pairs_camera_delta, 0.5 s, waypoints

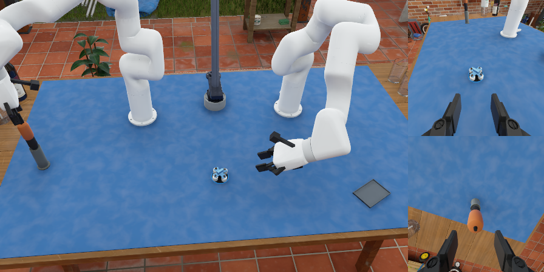R -627 -77 1161, 5 69 72, 42 64 -65, 60. L 207 87 1204, -82 25 51, 22 -69 69, 50. Camera 1045, 0 -70 -71

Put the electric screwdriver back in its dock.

done
